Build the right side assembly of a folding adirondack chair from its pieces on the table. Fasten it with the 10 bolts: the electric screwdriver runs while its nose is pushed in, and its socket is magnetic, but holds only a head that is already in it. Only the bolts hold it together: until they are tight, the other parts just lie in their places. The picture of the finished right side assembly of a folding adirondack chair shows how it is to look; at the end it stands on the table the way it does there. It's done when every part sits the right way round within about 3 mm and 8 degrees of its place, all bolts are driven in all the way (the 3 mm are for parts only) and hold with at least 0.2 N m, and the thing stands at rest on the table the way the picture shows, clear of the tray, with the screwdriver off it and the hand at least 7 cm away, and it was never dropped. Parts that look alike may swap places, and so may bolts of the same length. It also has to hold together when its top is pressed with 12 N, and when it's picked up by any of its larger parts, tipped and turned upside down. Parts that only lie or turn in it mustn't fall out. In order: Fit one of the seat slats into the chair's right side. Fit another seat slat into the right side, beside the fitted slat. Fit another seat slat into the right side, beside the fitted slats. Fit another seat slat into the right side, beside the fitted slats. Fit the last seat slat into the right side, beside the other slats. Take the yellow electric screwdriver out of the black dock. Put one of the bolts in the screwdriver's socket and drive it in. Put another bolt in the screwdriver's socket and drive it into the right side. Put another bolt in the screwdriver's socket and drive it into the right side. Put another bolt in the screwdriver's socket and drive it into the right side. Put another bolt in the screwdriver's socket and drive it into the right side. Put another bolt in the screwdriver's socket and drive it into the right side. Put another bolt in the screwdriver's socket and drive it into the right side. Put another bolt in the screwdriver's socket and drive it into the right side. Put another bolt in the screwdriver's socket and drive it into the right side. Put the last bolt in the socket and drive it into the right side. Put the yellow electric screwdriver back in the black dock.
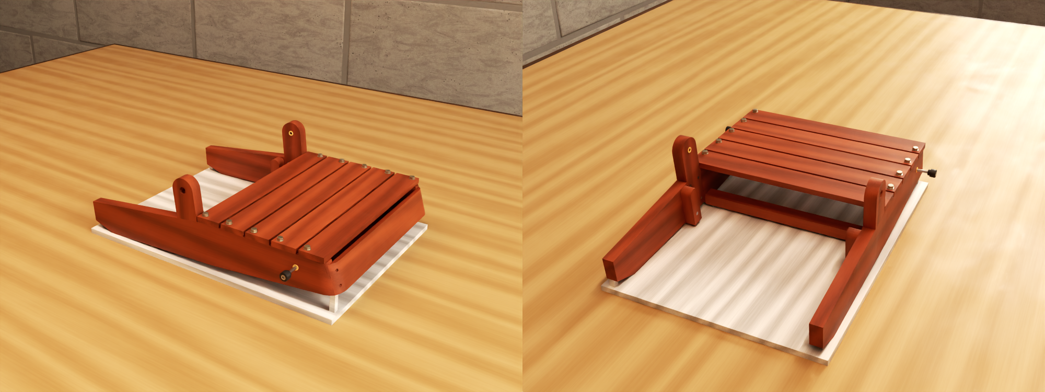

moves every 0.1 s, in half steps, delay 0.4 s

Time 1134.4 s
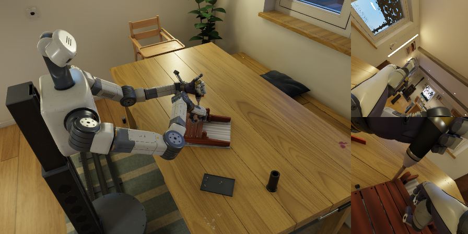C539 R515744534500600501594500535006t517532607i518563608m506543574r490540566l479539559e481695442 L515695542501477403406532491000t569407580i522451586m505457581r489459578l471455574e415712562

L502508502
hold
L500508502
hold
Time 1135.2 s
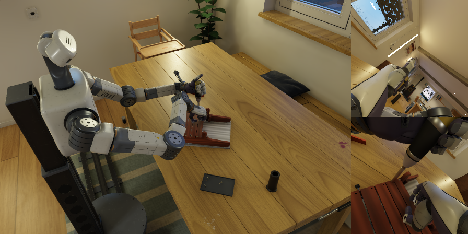C539 R515744534500600501594500535006t517532607i518563608m506543574r490540566l479539559e481695442 L515695542501477403406532491000t569407580i522451586m505457581r489459578l471455574e415712562

hold
hold
hold
L500508502
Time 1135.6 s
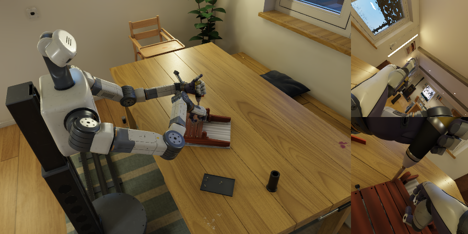C539 R515744534500600501594500535006t517532607i518563608m506543574r490540566l479539559e481695442 L515695542501477403406532491000t569407580i522451586m505457581r489459578l471455574e415712562

hold
L500510502
hold
hold
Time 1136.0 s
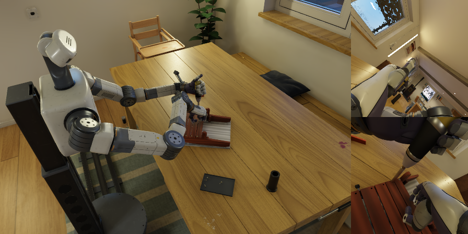C539 R515744534500600501594500535006t517532607i518563608m506543574r490540566l479539559e481695442 L515695542501477403406532491000t569407580i522451586m505457581r489459578l471455574e415712562

hold
hold
hold
hold
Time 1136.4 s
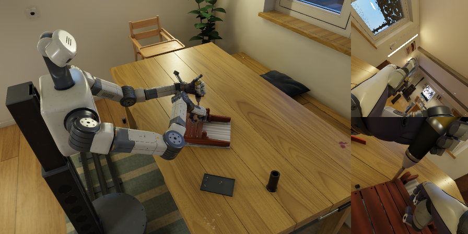C539 R515744534500600501594500535006t517532607i518563608m506543574r490540566l479539559e481695442 L515696542501477403406532492000t569407580i522451586m505457581r489459578l471455574e415712562

hold
hold
hold
hold
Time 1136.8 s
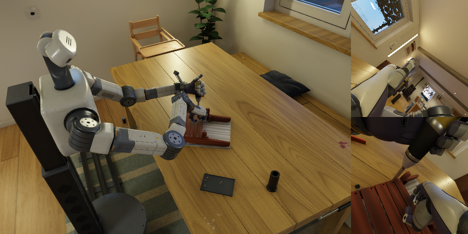C539 R515744534500600501594500535006t517532607i518563608m506543574r490540566l479539559e481695442 L515696542501477403406532492000t569407580i522451586m505457581r489459578l471455574e415712562

hold
hold
hold
L500508502m500501495r500501496
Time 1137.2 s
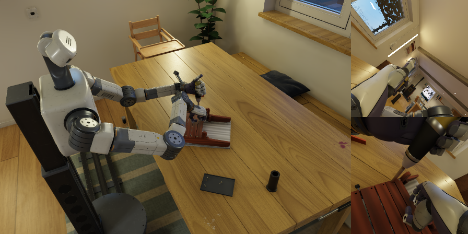C539 R515744534500600501594500535006t517532607i518563608m506543574r490540566l479539559e481695442 L515696542501477403406532491000t569407580i522451586m505457581r489459578l471455574e415712562

hold
hold
hold
hold
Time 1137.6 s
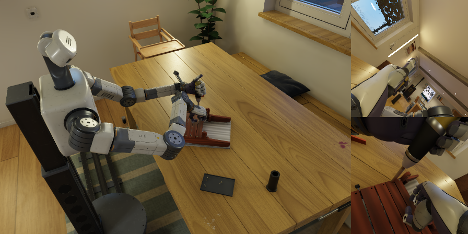C539 R515744535500600501594500535006t517532607i518563608m506543574r490540566l479539559e481695442 L515696542501477403406532491000t569407580i522451586m505456582r489458578l471455574e415712562

L500510502
Lr500500496
hold
L502508502
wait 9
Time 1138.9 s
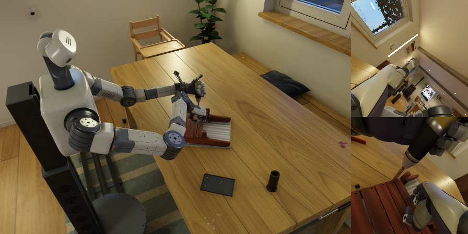C539 R515744534500600501594500535006t517532607i518563608m506543574r490540566l479539559e481695442 L515696542501477403406533492000t569407580i522451586m505457581r489459578l471455574e415712562

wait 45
R500498500 L500506502
R500496500 L500500502
R502486498500502500500 L500492502
R503478491500504500500t500495500i499504500 L500482502
R504466477500508500500t499491500i498510500 L500470502
R505458459502512500500t499491500e516484465 L498458500e492496514
R507450436504518499500 L497456496
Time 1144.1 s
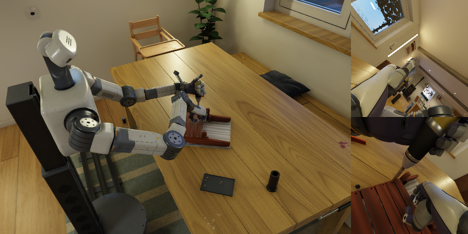C539 R515743534500600501594500535006t517532607i518563608m506543574r490540566l479539559e481695442 L515695542501477403406532492000t569407580i522451586m505457581r489459578l471455574e415712562

R513450419506524499500 L497458492
R517456406506528499500t500499500 L491460481500502500500
R519464399506530499500 L480462465500506500500
R518472393506532499500e504494418 L466462445500510500500
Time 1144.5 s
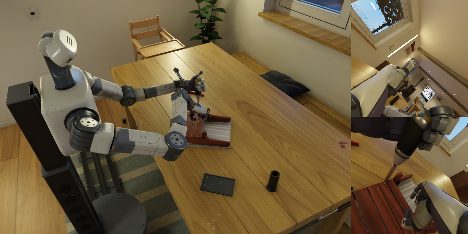C539 R516736529500600502596499529020t517523607i517572608m506544574r490540566l479539559e483693439 L515690543501476403406532491000t569407580i522451586m505457581r489459578l471456574e414712563

R518480391506532499500 L455462428500514500500
R517490388506532501500 L449462417500516500500e472520501
R517500388506532501500 L447462412502516500500m500500495
R519506387506534499500 L444462408502516500500
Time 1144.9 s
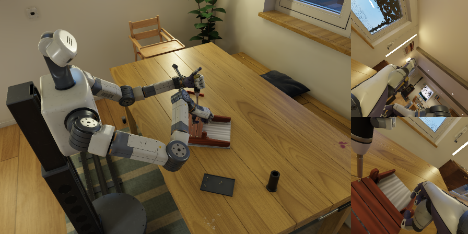C539 R519727511502600506599497510021t517522607i516573608m506544574r490540566l479539559e485692424 L512682538499476403405532493000t569407580i522451586m505457581r489459578l471456574e412713565

R519510387506534499500 L443460404502518500500
R519516387506532499500e473496415 L443458404500518500500
R518524389506530499500 L443460404500518500500
R516534394506530499500 L442464406500518500500e497506494
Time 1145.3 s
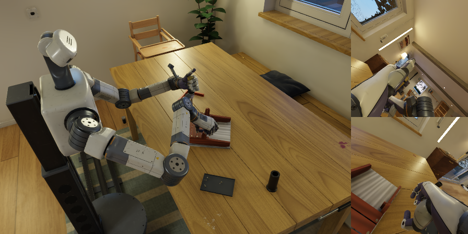C539 R523726489504599510599497488021t517522607i516573608m506544574r490540566l479539559e484691407 L502675521489476404405532503000t569407580i522451586m505457581r489459578l471456574e407717564

R517542396506532501500 L440466409502518500500
R518548402506530499500 L444466410502516500500
R518554406506528499500e466492443 L447464412502516500500
R515554418504524499500 L452468421500516498500
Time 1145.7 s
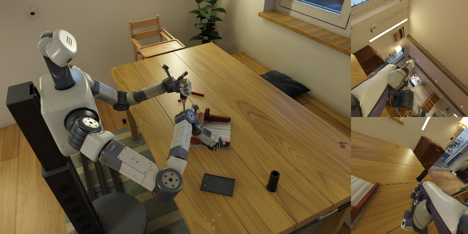C539 R527729466508599514594497466021t517522607i516573608m506544574r490540566l479539559e478691390 L490667502477476406406531515000t569407580i522451586m505457581r489459578l471456574e404720563

R511548433504520499500 L458474434500514498500
R506538454502514500500 L472482452500510500500e511496494
R505524469502508500500 L481488471502506500500
R504512485 L489494486
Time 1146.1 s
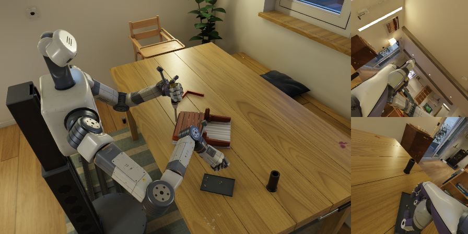C539 R531739447511598516585499448021t517522607i516573608m506544574r490540566l479539559e471691377 L479660485466476409408531526000t569407580i522451586m505457581r489459578l471456574e405720561

R499504494500502500500
hold
hold
R500500502
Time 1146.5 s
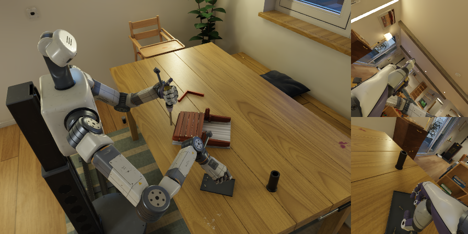C539 R532746438512598517580500441021t517522607i516573608m506544574r490540566l479539559e467691372 L473657476461476411410531531000t569407580i522451586m505457581r489459578l471456574e408720559

hold
hold
hold
hold
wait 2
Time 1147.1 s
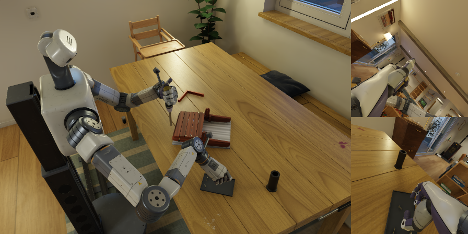C539 R532746438512598517580500440021t517522607i516573608m506544574r490540566l479539559e467691372 L473657475461476411410531531000t569407580i522451586m505457581r489459578l471456574e408720558

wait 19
R500502500t501508500i501491500
R502510502t500504499i500496498
R503520504t501509497i502491496m500500498r500500498l500500498
R505536507500498500500t501515494i502487493m500500497r500500497l501500497
R507546507t502517493i503484492m500500497r500500497
R505550507t501514495i502488495m500500497r500500497l501501497
R503542506t501508498i501493499m500500497r500500497
R503530504t501505499i501496501m500500497r500500497l500500498
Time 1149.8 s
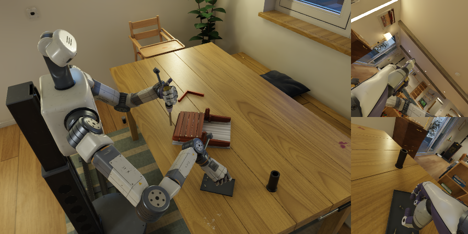C539 R533749439512598517580500440010t517529605i518565606m506543573r490540565l478539558e467692372 L473657475461476411410531531000t569407580i522451586m505457581r489459578l471456574e408720558

R500520502t499491504i498507506m501500500r500500499
R500512500t499490504i498508505m500500506r500501504l500499504
R500510498i498508504
R500508498i499503501l500500504
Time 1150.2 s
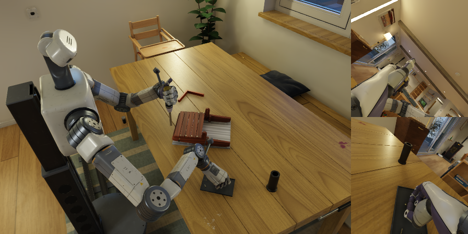C539 R534758440512598517581500441000t518542602i520554602m506543569r490540561l479540555e467696375 L473657475461476411410531531000t569407580i522451586m505457581r489459578l471456574e408720558

R500508500r500500502l500500502
R500504500
hold
R500506500
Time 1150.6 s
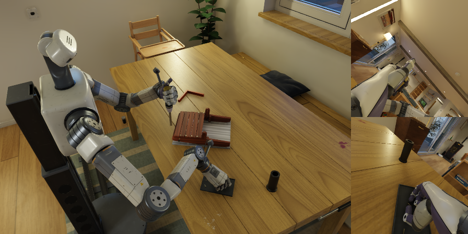C539 R534761440512598517581500441005t517533606i518562608m506543574r490541564l479539558e466697376 L473657475461476411410531531000t569407580i522451586m505457581r489459578l471456574e408720558

hold
Rt500500501
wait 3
Ri500499500
Rt501503499i501497499m500500499r500500499l500500499
Rt501505498i501495498m500500497r500500497l500500497
Rt501506498i501495498l501500497
Ri500496499m500500497r500500497
Rt500503500m500500497r500500497l501501497
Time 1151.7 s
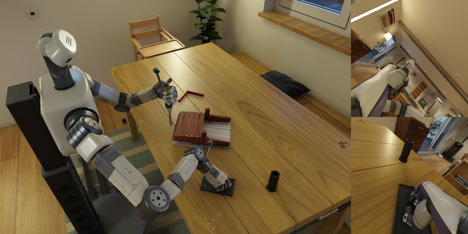C539 R534761440512598517581500441005t517533606i518562607m506543574r490540566l479539559e466698376 L472657475461476411410531531000t569407580i522451586m505457581r489459578l471456574e408720558

Rt500502500i500498500m500500497
Rt500502500i500498500m500500497r500500497
Rt500502500i500498500m500500497r499500497l500500498
Rt500503500i500498500m500500497l500500498
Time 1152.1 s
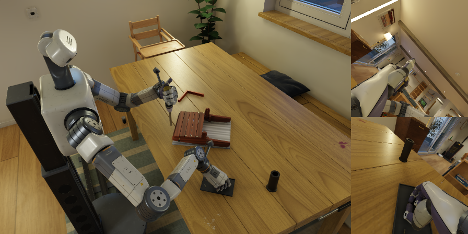C539 R534762440512598517581500441000t518538604i519556605m506543570r490540562l479539556e466698376 L473657475461476411410531531000t569407580i522451586m505457581r489459578l471456574e408720558

Ri501497500m500500497r500501498
Rr500501498l500501499
Rt500503499i501496499m500501498l500501499
R500502500t500504499r500501499
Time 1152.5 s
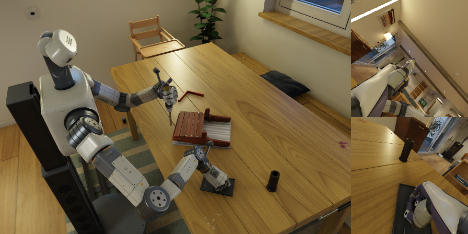C539 R534762440512598517581500441000t518540604i519554605m506543567r490540559l479540553e466698376 L473657475461476411410531531000t569407580i522451586m505457581r489459578l471456574e408720558

Rm500501499l500501499
Rt500504498m500501499r500501499
Ri500496498r499501499
Rr499501499
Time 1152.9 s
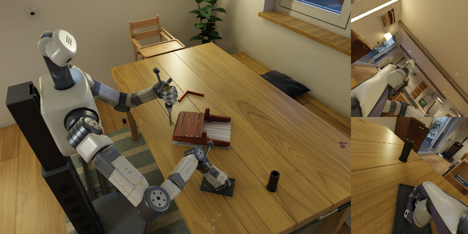C539 R534761440512598517581500441000t519541605i520554606m506544564r490541557l479541552e466698376 L473657475461476411410531531000t569407580i522451586m505457581r489459578l471456574e408720558

R500502498
R500498498
R500492500
R500484502
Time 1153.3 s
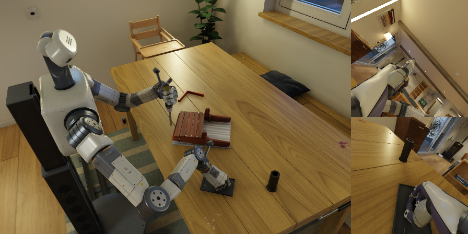C539 R534761440512598517581500441000t518541605i519554606m506545563r490542556l478542551e466698376 L473657475461476411410531531000t569407580i522451586m505457581r489459578l471456574e408720558

R500474502e507484495
R500468500
R500464498
R500468498
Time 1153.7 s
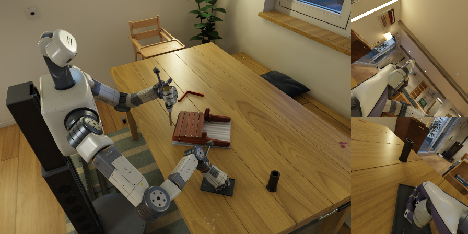C539 R534761440512598517581500441000t518541605i519554606m506545562r490543556l478542551e466698376 L473657475461476411410531531000t569407580i522451586m505457581r489459578l471456574e408720558

R500476500
R502486500
hold
hold
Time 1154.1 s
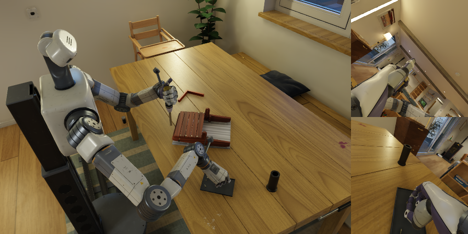C539 R534754440512598517581500441000t518541605i519554606m506545562r490543556l478542551e467695375 L473657475461476411410531531000t569407580i522451586m505457581r489459578l471456574e408720558

hold
hold
hold
hold
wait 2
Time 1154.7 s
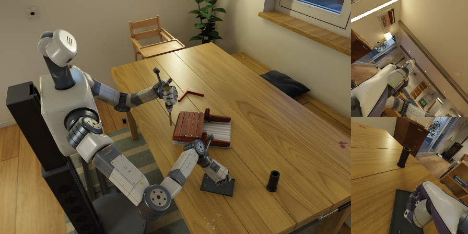C539 R534752440512598517581500441000t518541605i519554606m506545562r490543556l478542551e467694374 L473657475461476411410531531000t569407580i522451586m505457581r489459578l471456574e408720558

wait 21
R498500500t500505498i501495498
R494496503502496500500t501509495i502491495m500500501r500500501l500500501
R489492506504492501500t501512493i502489493
R480484514507486503500i502488493
R471478521511480502500r500501499
R462470527515472504500m500500499l501500499
R454464530517466505500t501512492
R453460532517464507500i501488492
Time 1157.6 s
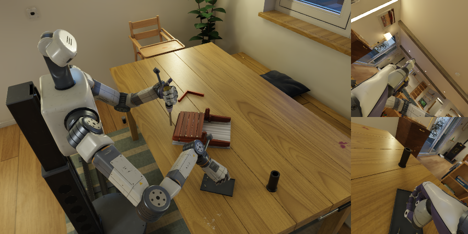C539 R533751441511598519583501444000t518541605i520554607m506545563r490543557l478542552e467693373 L473657475461476411410531531000t569407580i522451586m505457581r489459578l471456574e408720558

R451460535519464507500
R451460537519464507500
R451462535519464507500
R453462534519464507500t502513492
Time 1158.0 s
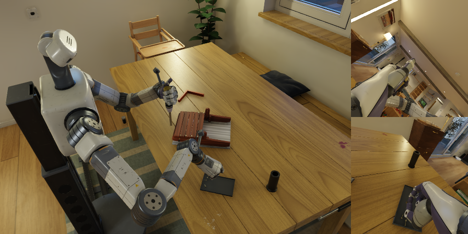C539 R525745447504595530592508461000t518541606i520553607m506545563r490543556l478542551e464689368 L473657475461476411410531531000t569407580i522451586m505457581r489459578l471456574e408720558

R455462534519464507500
R456460538519462505500
R454460538519464505500
R452460539519464507500
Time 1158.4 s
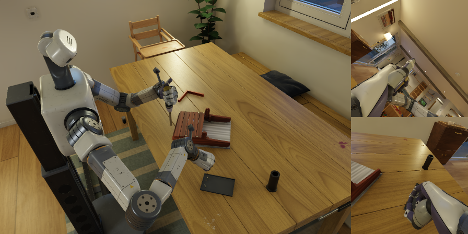C539 R514737454491591541598516487000t518541606i520553607m506545562r490543556l478542551e462683362 L473657475461476411410531531000t569407580i522451586m505457581r489459578l471456574e408720558

R452462539519464507500
R452462541519462507500
R452464541519464507500e507490503
R452464539519464507500
